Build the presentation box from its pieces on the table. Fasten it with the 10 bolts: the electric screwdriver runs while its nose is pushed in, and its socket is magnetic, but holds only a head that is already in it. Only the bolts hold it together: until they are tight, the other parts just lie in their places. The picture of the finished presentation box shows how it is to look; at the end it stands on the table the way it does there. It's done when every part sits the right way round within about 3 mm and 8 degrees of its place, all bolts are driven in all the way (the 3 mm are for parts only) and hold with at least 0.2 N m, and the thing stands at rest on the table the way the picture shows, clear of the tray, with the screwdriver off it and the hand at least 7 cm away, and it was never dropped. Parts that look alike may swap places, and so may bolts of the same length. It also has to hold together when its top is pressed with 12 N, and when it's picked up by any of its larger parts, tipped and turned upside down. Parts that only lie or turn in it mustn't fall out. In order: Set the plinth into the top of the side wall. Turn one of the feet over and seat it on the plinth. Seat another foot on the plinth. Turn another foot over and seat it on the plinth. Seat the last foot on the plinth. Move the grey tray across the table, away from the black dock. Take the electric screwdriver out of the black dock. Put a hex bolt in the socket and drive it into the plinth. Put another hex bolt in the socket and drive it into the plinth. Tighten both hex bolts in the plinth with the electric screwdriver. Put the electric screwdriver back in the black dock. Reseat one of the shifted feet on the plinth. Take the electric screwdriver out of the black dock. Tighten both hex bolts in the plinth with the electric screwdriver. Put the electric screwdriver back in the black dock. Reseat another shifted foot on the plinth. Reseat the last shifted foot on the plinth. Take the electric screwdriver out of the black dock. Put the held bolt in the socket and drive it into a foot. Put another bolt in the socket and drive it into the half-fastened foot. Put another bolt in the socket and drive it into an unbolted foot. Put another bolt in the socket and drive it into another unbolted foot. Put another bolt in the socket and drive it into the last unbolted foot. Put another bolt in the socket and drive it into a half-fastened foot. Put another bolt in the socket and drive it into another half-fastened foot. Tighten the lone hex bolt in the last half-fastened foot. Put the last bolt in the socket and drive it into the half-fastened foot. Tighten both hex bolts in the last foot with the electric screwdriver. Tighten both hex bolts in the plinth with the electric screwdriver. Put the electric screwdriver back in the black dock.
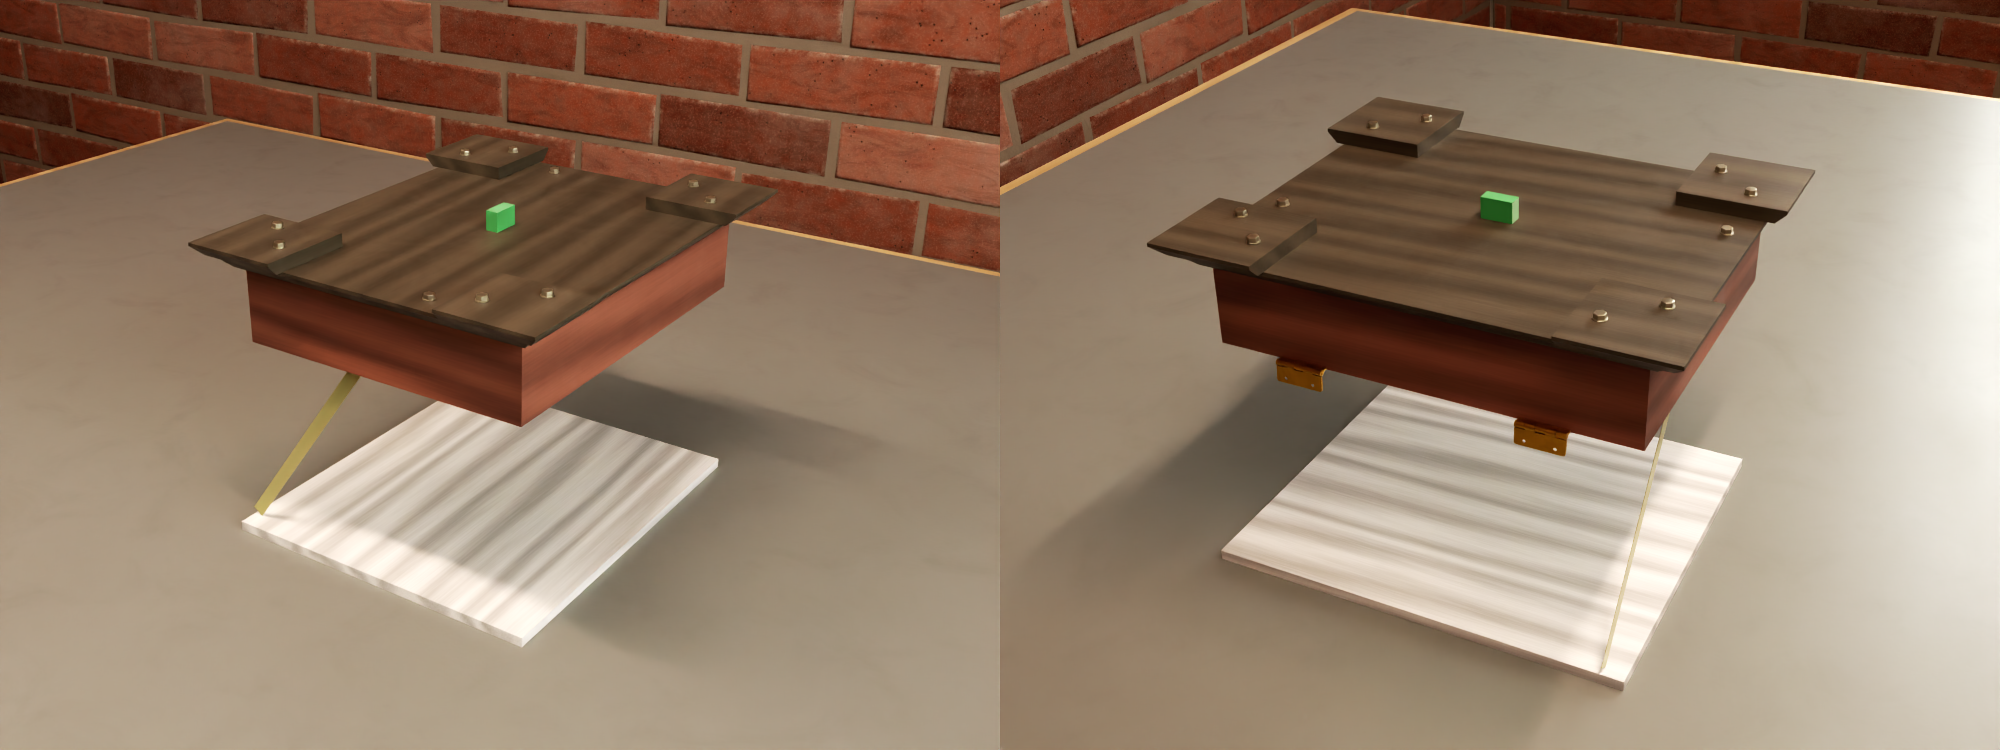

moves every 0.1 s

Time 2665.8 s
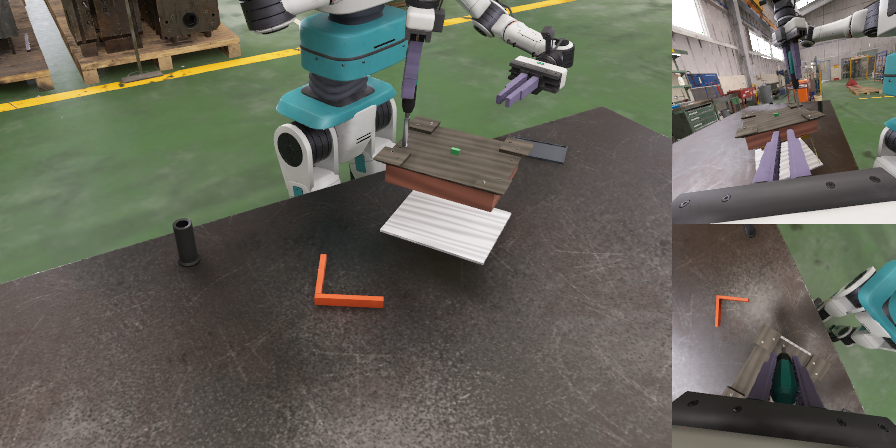C537 R536625526492600501511500599027e471574502 L596648565431514429428500569013e611637681

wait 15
R499499500
R498499500
R497499501
R496500501
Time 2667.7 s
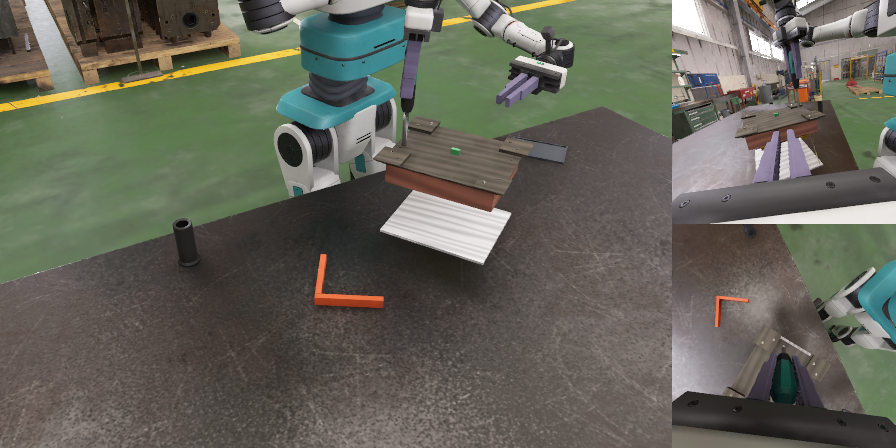C537 R535625526492600501511500599027e471574502 L596648565431514429428500569013e611637681

R496500501
R497499501
R499499501499500500500
R500499501
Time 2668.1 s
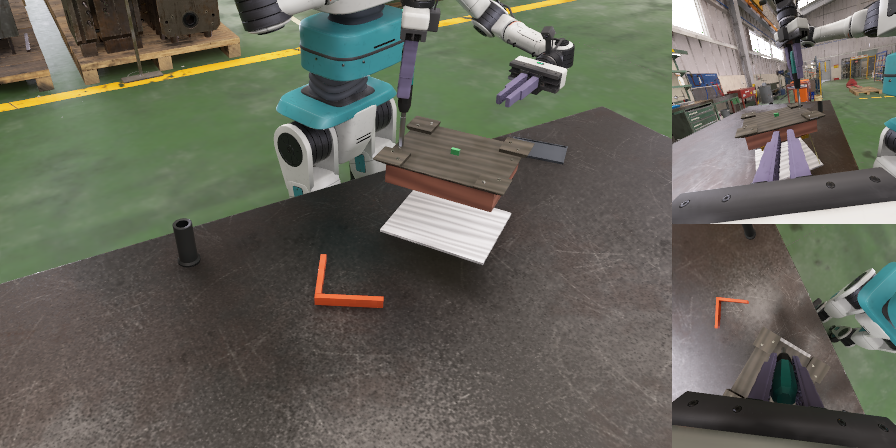C537 R534626526492600501511500599027e470575502 L596648565431514429428500569013e611637681

hold
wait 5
R500500499
R499500499
hold
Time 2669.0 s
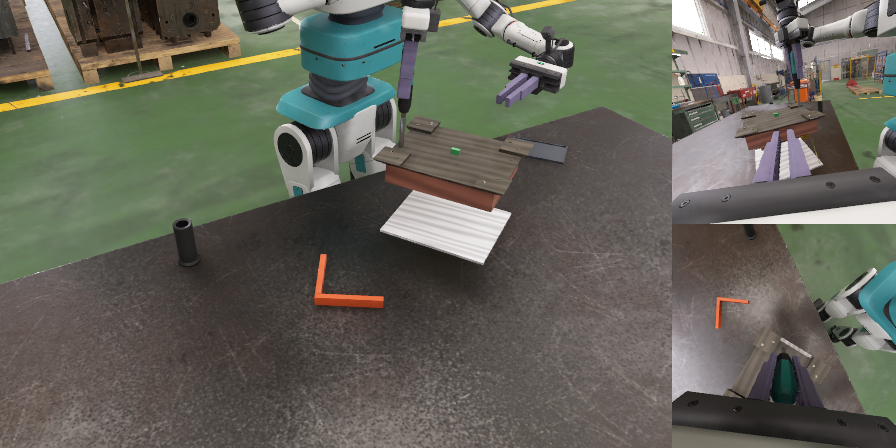C537 R534626526492600500511501599027e470575502 L596648565431514429428500569013e611637681

hold
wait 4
R500500500
R500501500500501500500
R500502500500510500500
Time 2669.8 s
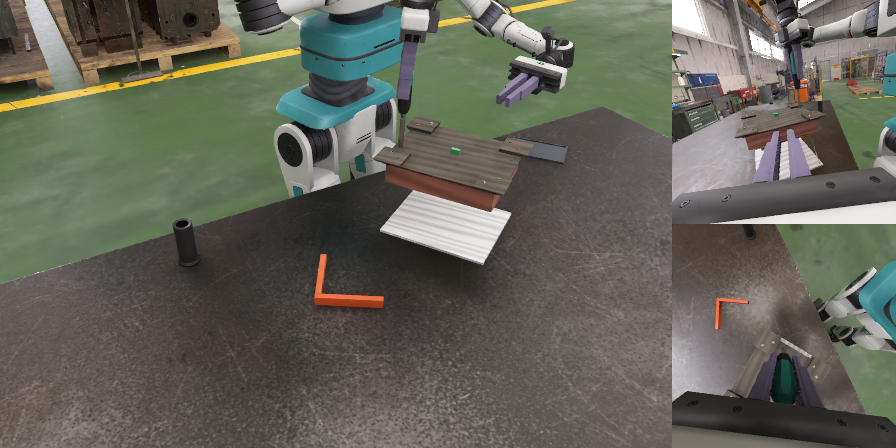C537 R534626526492600500514501599027e469575502 L596648565431514429428500569013e611637681

R501502500500523500500
R501502500500531500500
R501502501500533500500e495497501
R500501501500533500500
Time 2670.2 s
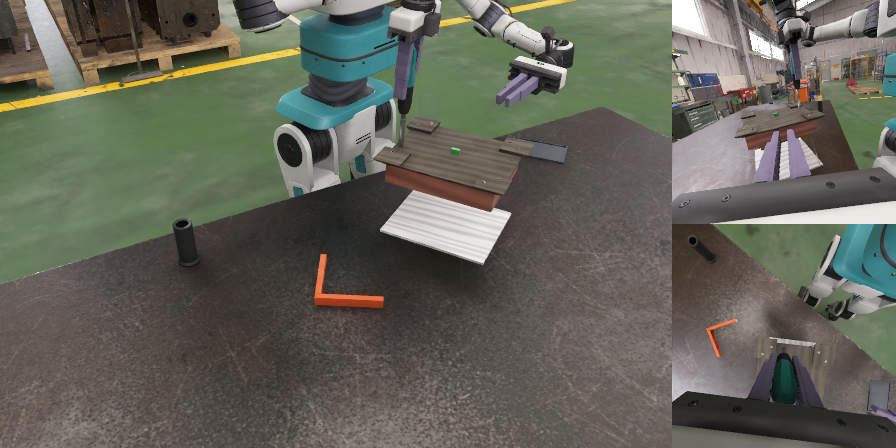C537 R534626526493600504556501583027e469574502 L596648565431514429428500569013e611637682

R500501501500533500500
R500502500500533499500
R500502500500533499500
R501500499500533500500
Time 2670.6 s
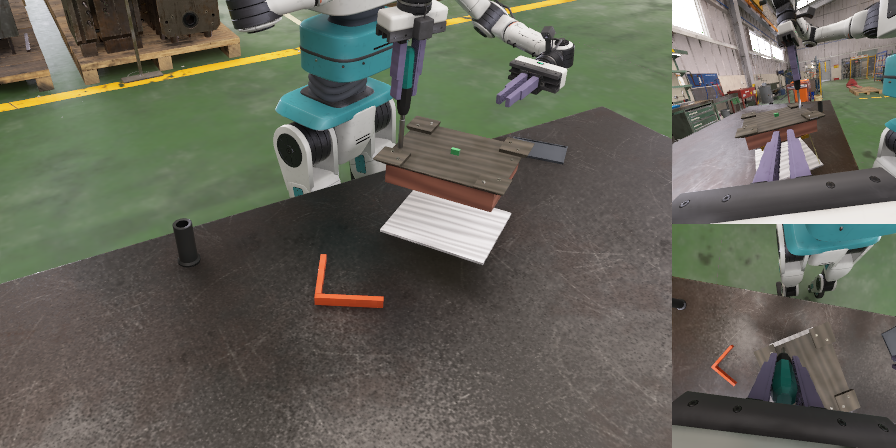C537 R534627526496600507589500545027e466574502 L596648565431514429428500569013e611637682

R502500499500533500500e495496501
R502500499499533500500
R502499500499533500500
R501499500499533499500
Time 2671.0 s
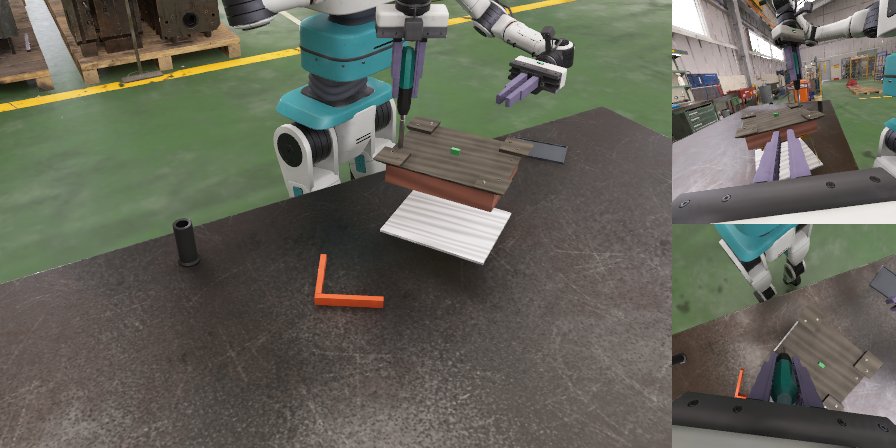C537 R535627526499600508600501495027e464573503 L596648565431514429428500569013e611637682

R501499501499533499500
R501499500500533499500
R501499499500532500500e493495501
R501499499500532500500
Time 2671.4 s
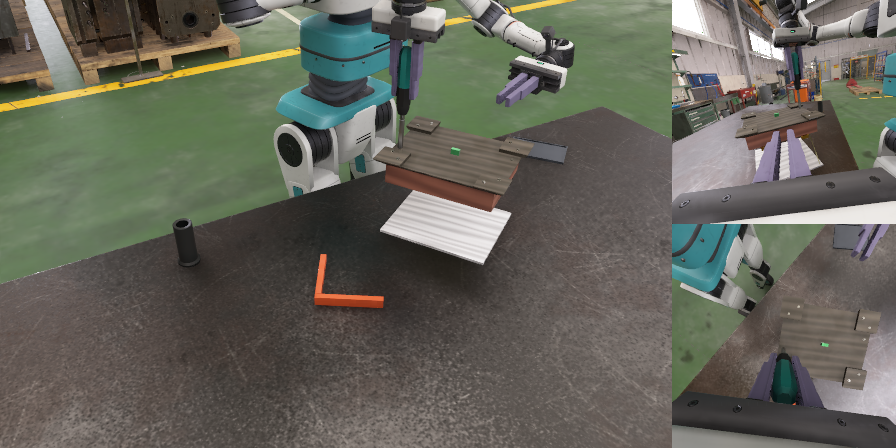C537 R535627526503600507585501448027e461572503 L596647565431514429428500569013e611637681

R501499499499533499500
R501499498499533499500
R501499498500533499500
R501499498500533500500
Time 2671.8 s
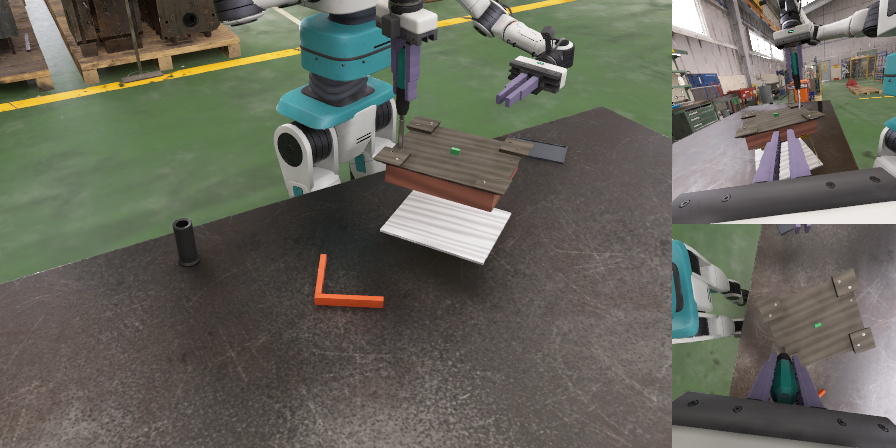C537 R535627525507600505549501413027e459572503 L596648565431514429428500569013e611637681

R501499499499532500500
R501499500499532499500e499494501
R501499500499533499500
R501500500499533499500
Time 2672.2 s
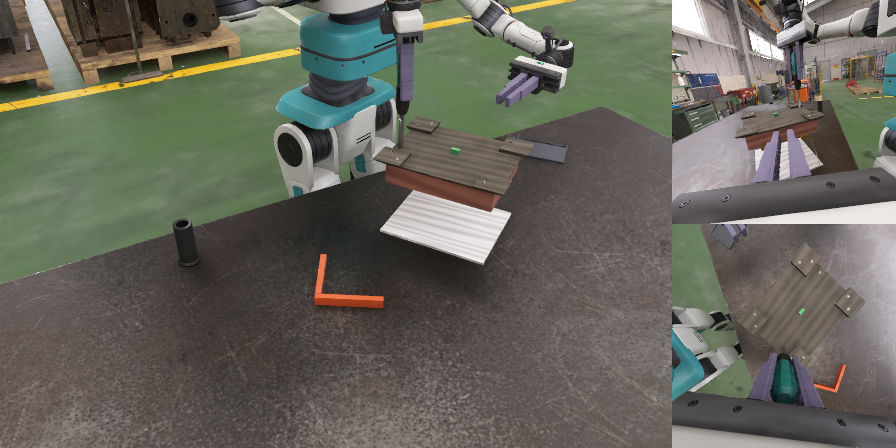C537 R535627525508600500501500400027e459570504 L596648565431514429428500569013e611637681

R501500499500533500500
R500500499500533499500
R499500499500533499500e499495501
R500500498500533499500
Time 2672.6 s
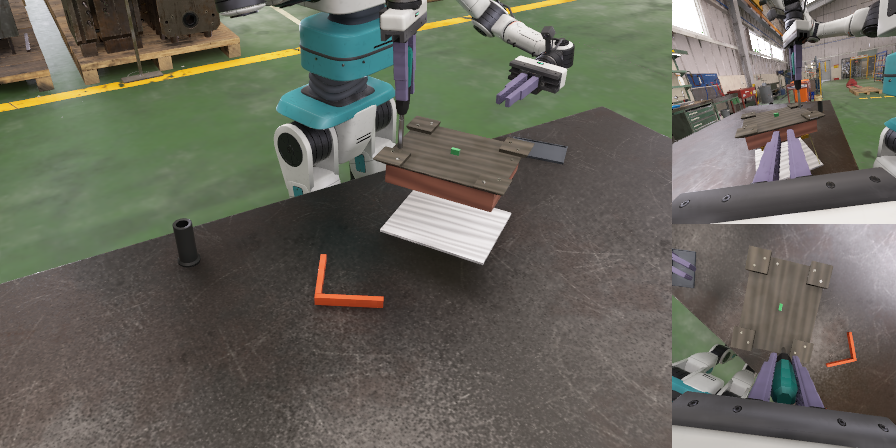C537 R535627525507600497452501412027e459569504 L596648565431514429428500569013e611637681

R501500498500533500500
R501500499499532500500
R501500499499532499500
R500500499499533499500e503494501
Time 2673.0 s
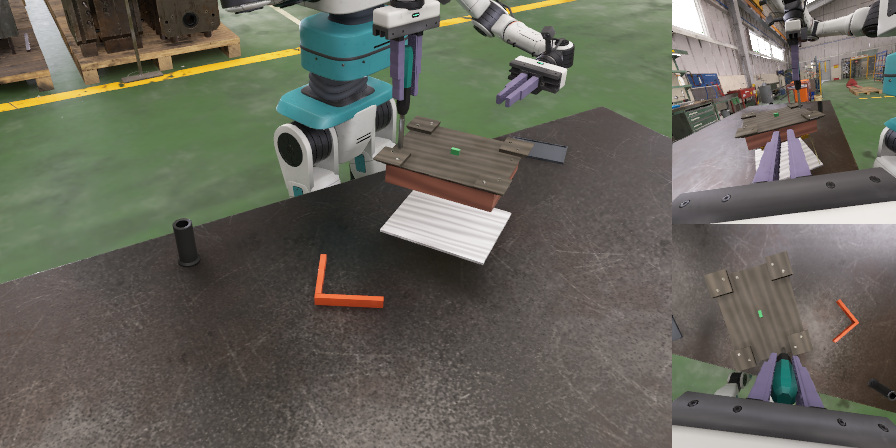C537 R534627525504600494416500446027e462567504 L596648565431514429428500569013e611637681

R500500500499533499500
R500500500499533499500
R500500500499533499500
R499500499500533499500
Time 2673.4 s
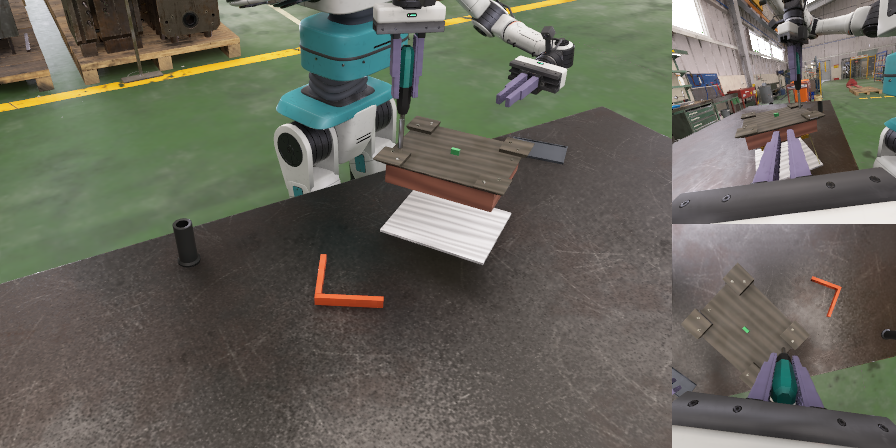C537 R534627525500600492400500494027e464565504 L596648565431514429428500569013e611637681

R499500499500533499500e502494501
R500500499499533499500
R501501500499532500500
R501501500499522500500
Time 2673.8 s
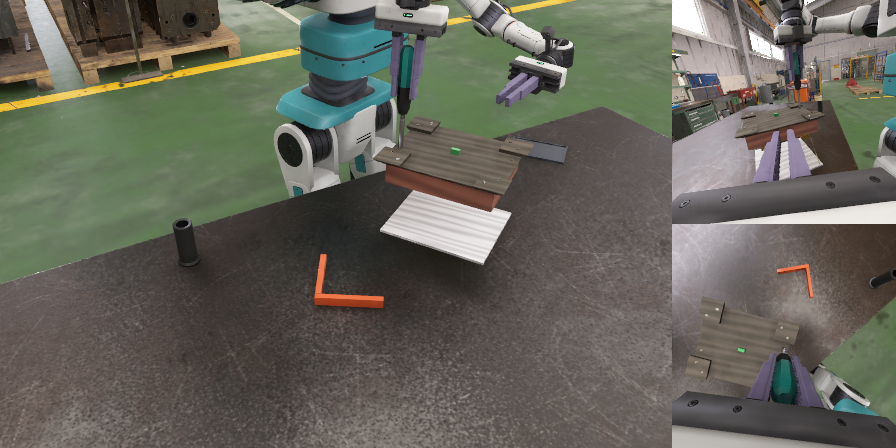C537 R534627525496600493409499541027e466563505 L596648565431514429428500569013e611637681

R501501499499509499500
hold
hold
hold
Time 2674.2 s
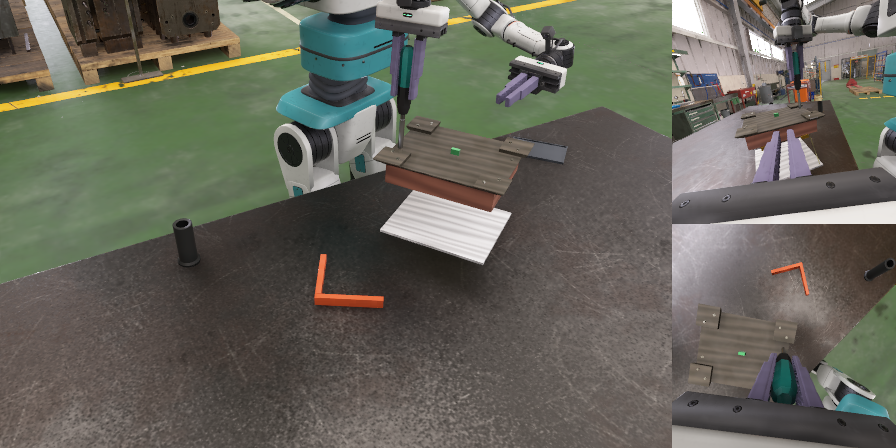C537 R534627525496600493411500545027e466563505 L596648565431514429428500569013e611637681

hold
hold
hold
hold
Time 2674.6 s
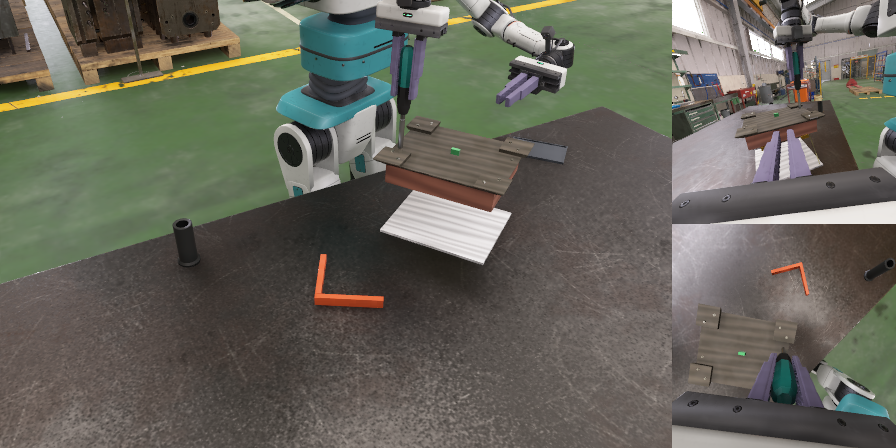C537 R534627525496600493411500545027e466563505 L596648565431514429428500569013e611637681

hold
hold
hold
R501501499499484499500
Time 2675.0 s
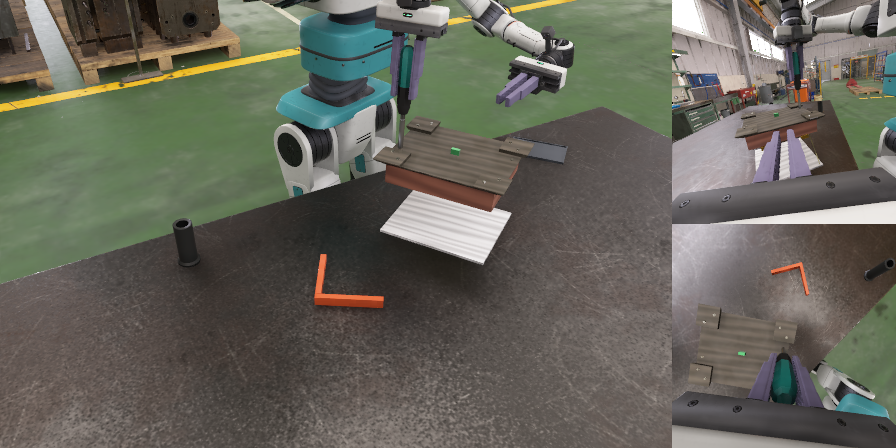C537 R534627525496600493409500542027e466563505 L596648565431514429428500569013e611637681

R502501499500463499500
R502500499500452499500e491505499
R501500499500449499500
R501500500499449499500
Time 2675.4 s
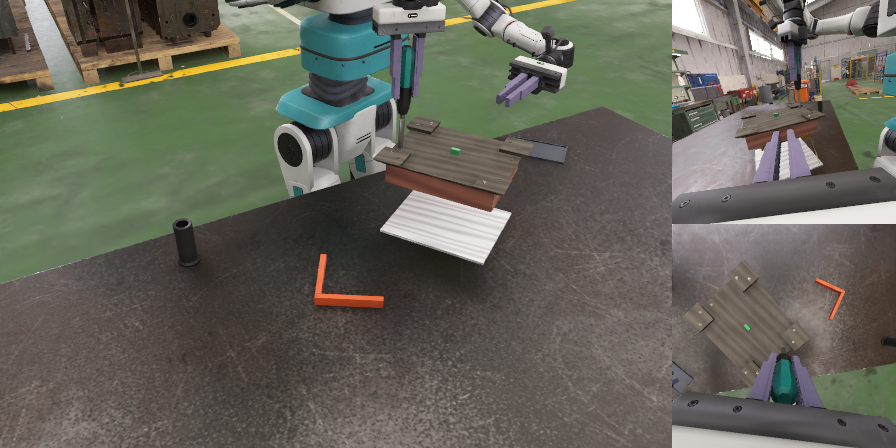C537 R534627525502600493404500471027e463565504 L596648565431514429428500569013e611637681

R502500500499450499500
R502500500500450499500e491505500
R501500500500450499500
R501500501500450499500
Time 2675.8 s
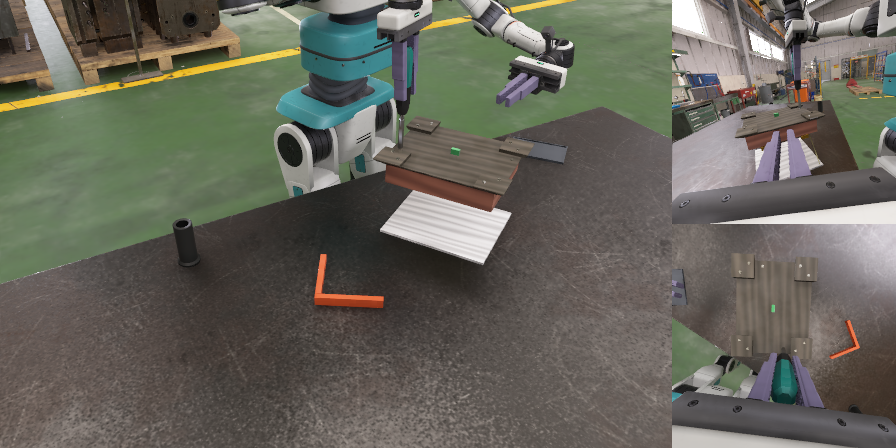C537 R535627525507600497451500413027e460568504 L596648565431514429428500569013e611637681

R501500501499449499500
R501500501499449499500e496504500
R500500501500450499500
R500500501500450499500
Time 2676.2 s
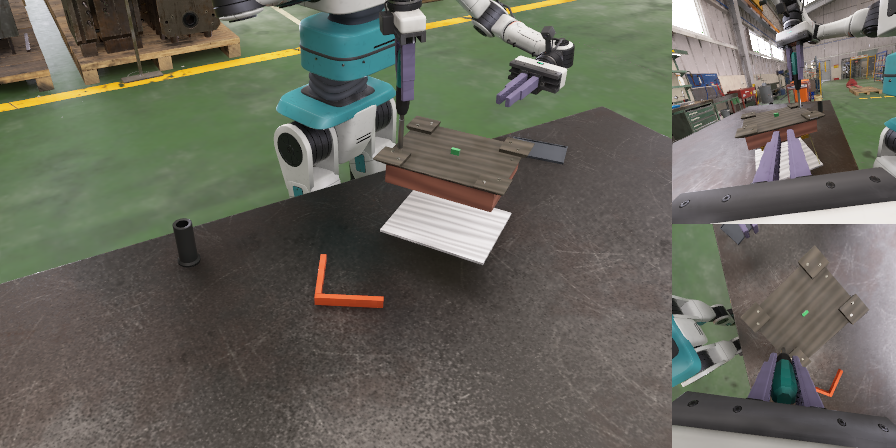C537 R535627525508600502526500403027e458570504 L596648565431514429428500569013e611637681

R501500500500450500500
R501500501499450500500e505502499
R500500501499449499500
R499500500500449499500
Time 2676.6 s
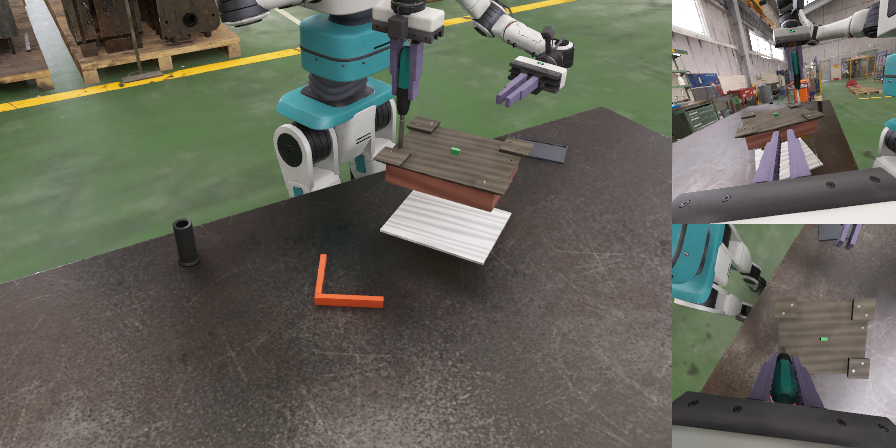C537 R535627526503600507586501449027e461572503 L596648565431514429428500569013e611637682

R499500500500450499500
R499501500499450499500e507500499
R499501500499449499500
R499500499500449500500
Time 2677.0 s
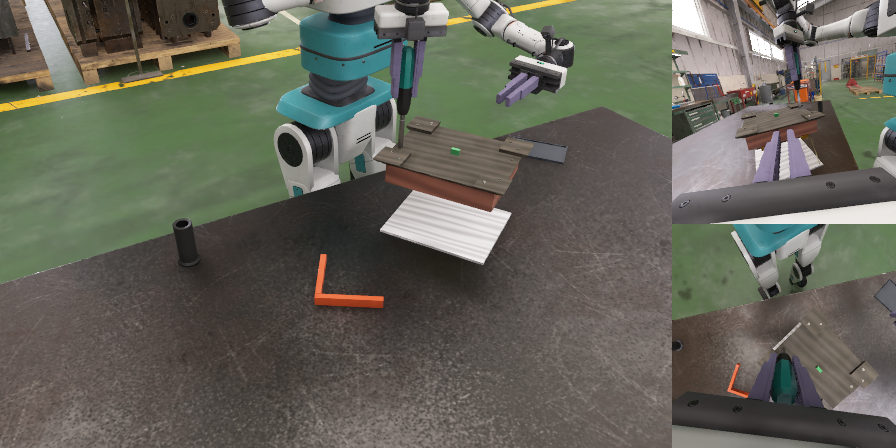C537 R534627526498600508597500524027e464573503 L596647565431514429428500569013e611636681

R499500499500450500500
R499500499499450500500e508500499
R499500499499450499500
R499500498499450499500
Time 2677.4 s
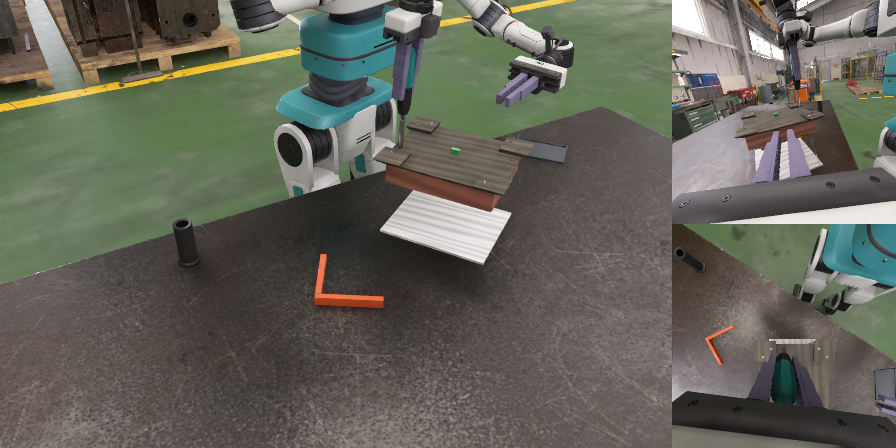C537 R534627526493600504553500585027e467574502 L596648565431514429428500569013e611637681

R500500498499450500500
R501500498499465500500
R501500499499486500500
hold
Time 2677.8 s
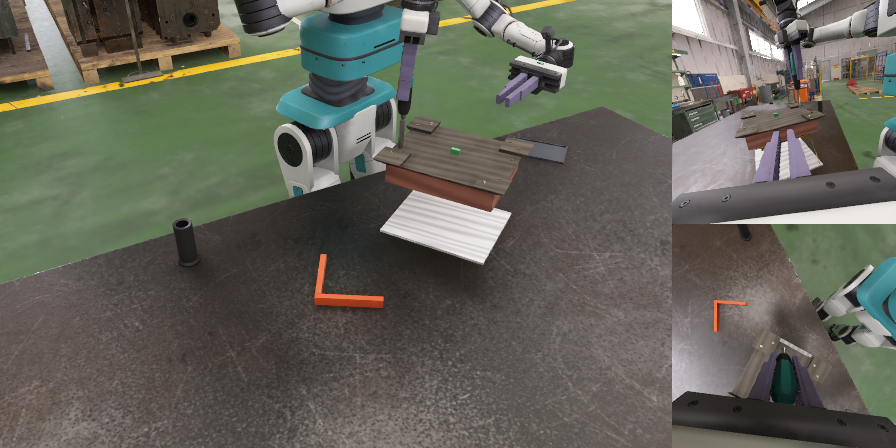C537 R534627526492600501515500599027e470576502 L596648565431514429428500569013e611637681

hold
R500500499499500499500
hold
hold
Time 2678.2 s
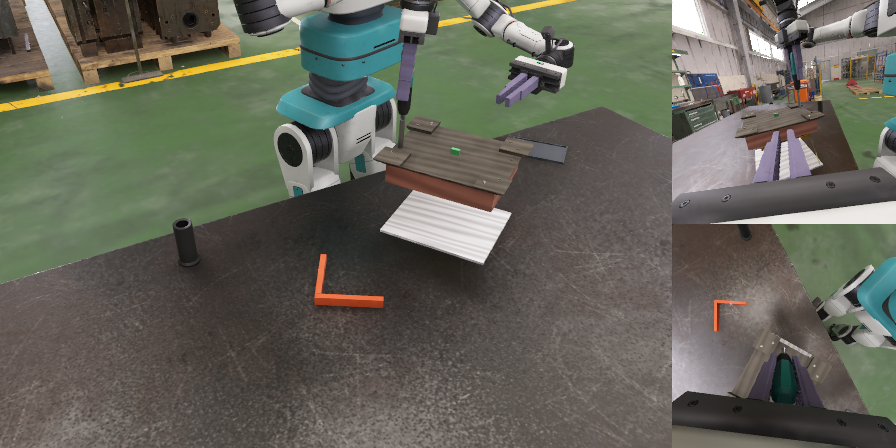C537 R534627526492600501515500599027e469576502 L596648565431514429428500569013e611637681

hold
hold
hold
hold
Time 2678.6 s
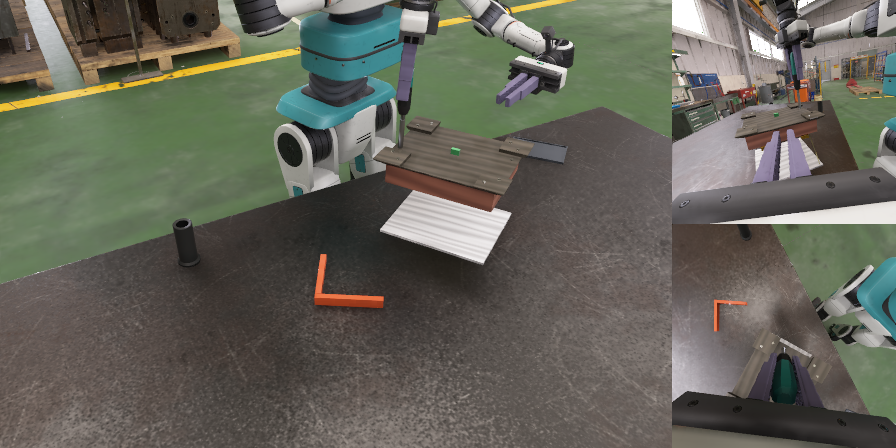C537 R534627526492600501515500599027e469576502 L596648565431514429428500569013e611637681

hold
hold
hold
hold
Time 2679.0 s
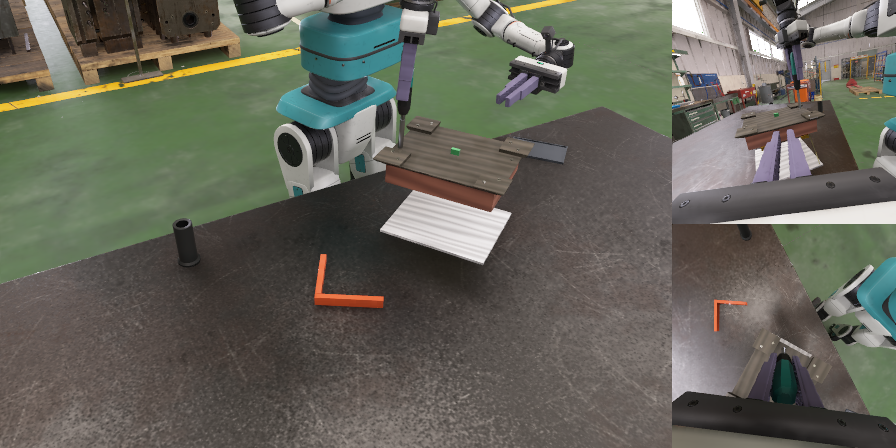C537 R534627526492600501515500599027e469576502 L596648565431514429428500569013e611637681

hold
hold
hold
hold
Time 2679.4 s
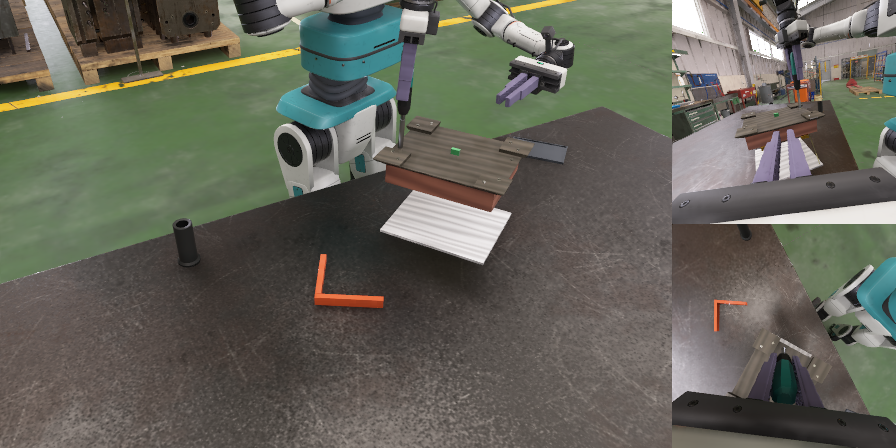C537 R534627526492600501515500599027e469576502 L596648565431514429428500569013e611637681

hold
hold
hold
hold
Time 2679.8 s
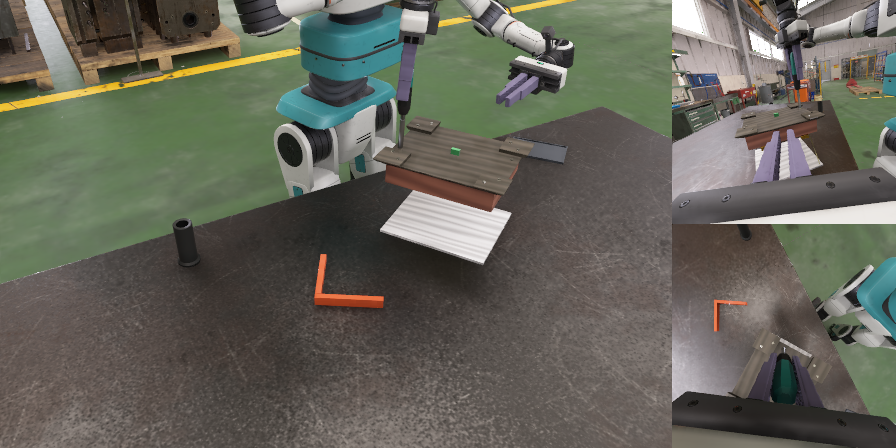C537 R534627526492600501515500599027e469576502 L596648565431514429428500569013e611637681

hold
hold
hold
hold
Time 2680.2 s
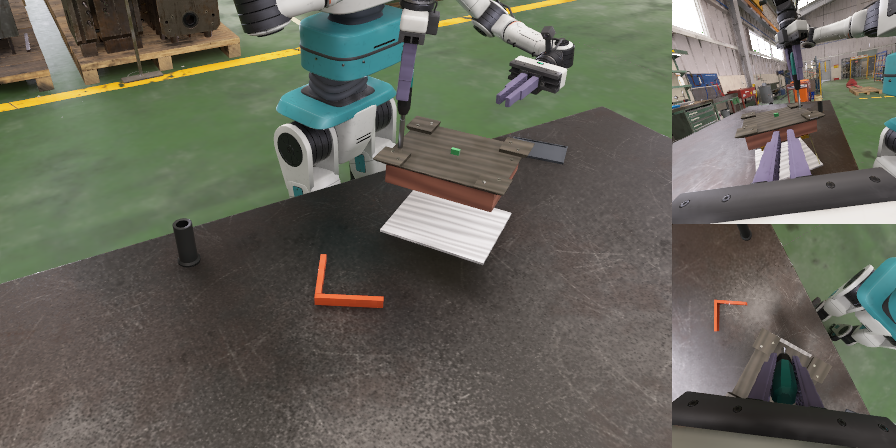C537 R534627526492600501515500599027e469576502 L596648565431514429428500569013e611637681

hold
hold
hold
hold
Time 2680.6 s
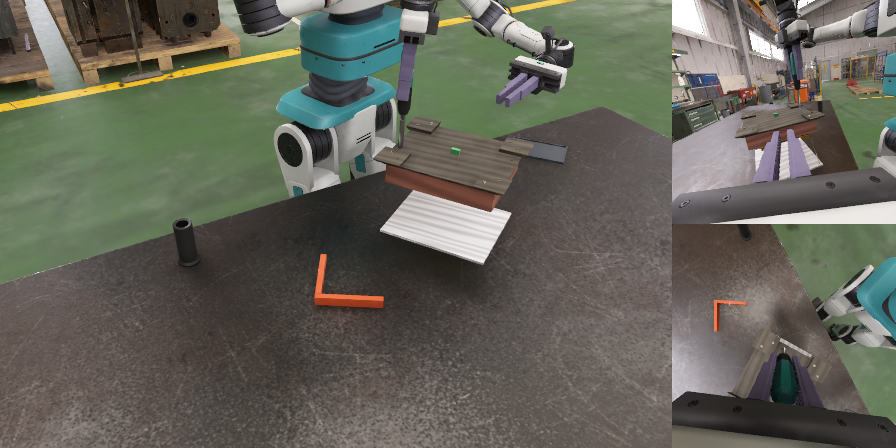C537 R534627526492600501515500599027e469576502 L596648565431514429428500569013e611637681

hold
hold
hold
hold
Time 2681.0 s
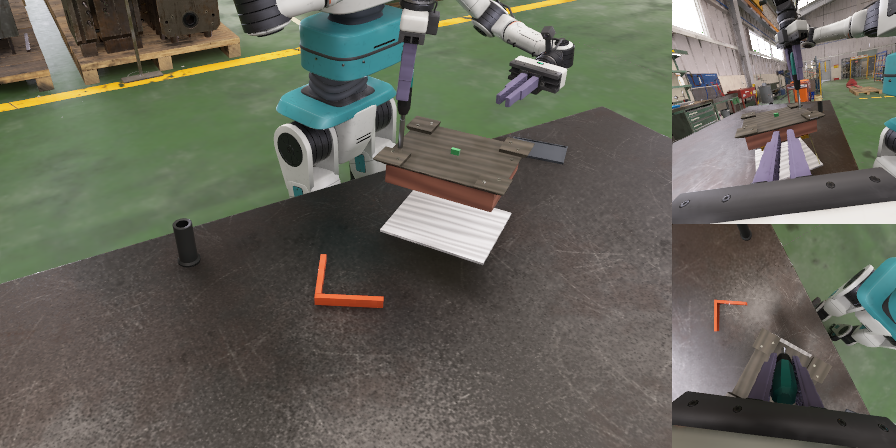C537 R534627526492600501515500599027e469576502 L596648565431514429428500569013e611637681

hold
hold
hold
hold
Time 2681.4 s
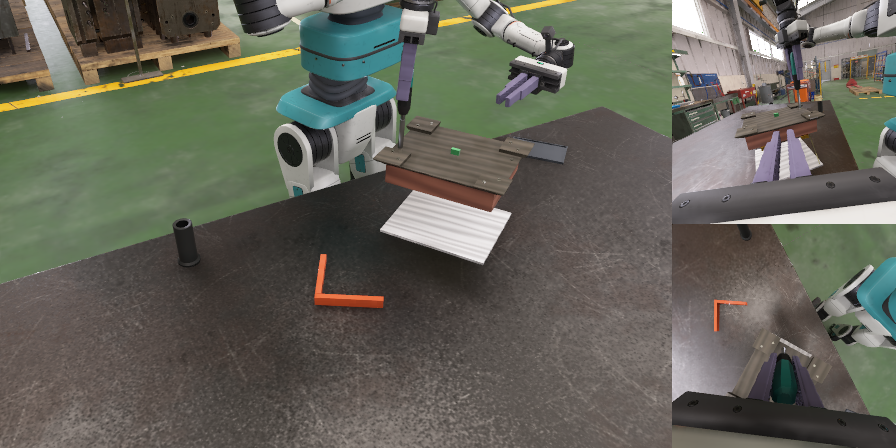C537 R534627526492600501515500599027e469576502 L596648565431514429428500569013e611637681

hold
hold
hold
hold
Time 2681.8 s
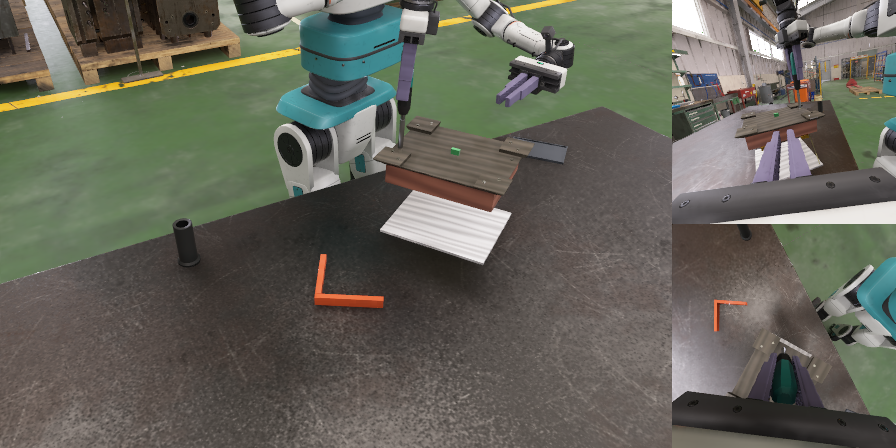C537 R534627526492600501515500599027e469576502 L596648565431514429428500569013e611637681

hold
hold
hold
hold
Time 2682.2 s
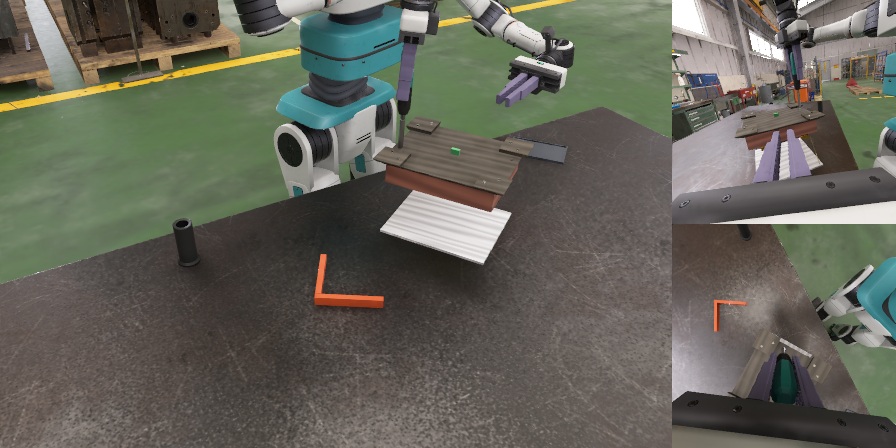C537 R534627526492600501515500599027e469576502 L596648565431514429428500569013e611637681

hold
hold
hold
hold
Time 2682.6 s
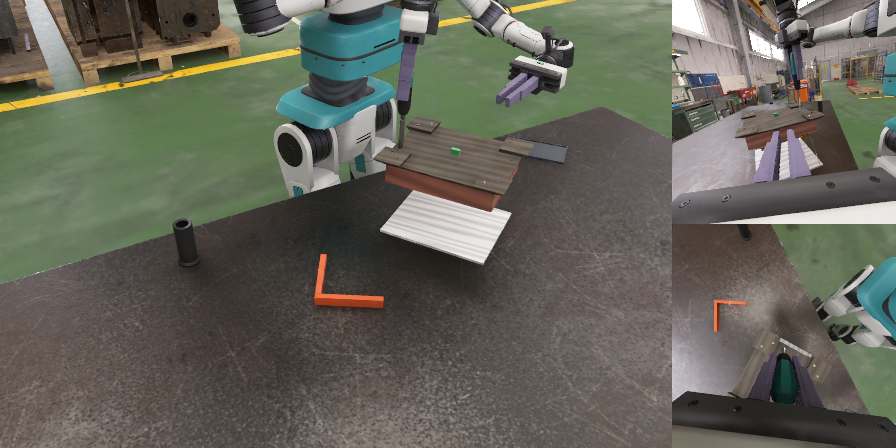C537 R534627526492600501515500599027e469576502 L596648565431514429428500569013e611637681

hold
R500501500
hold
hold
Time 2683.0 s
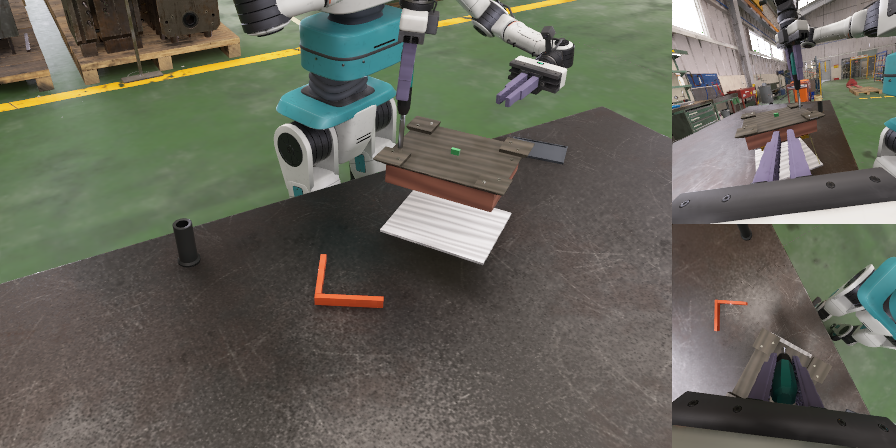C537 R534627526492600501515500599027e469576502 L596648565431514429428500569013e611637681

hold
hold
hold
hold
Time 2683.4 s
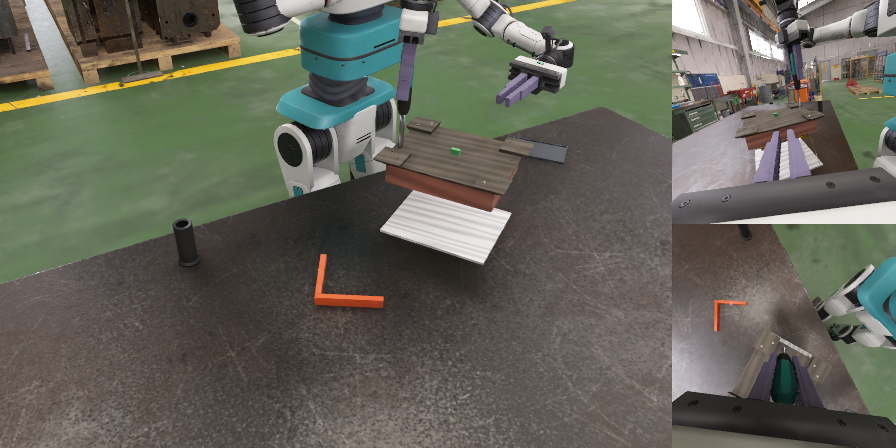C537 R534627526492600501515500599027e469576502 L596648565431514429428500569013e611637681

hold
R500502500500506500500e499497500
R501502500500520500500
R501501500500531500500
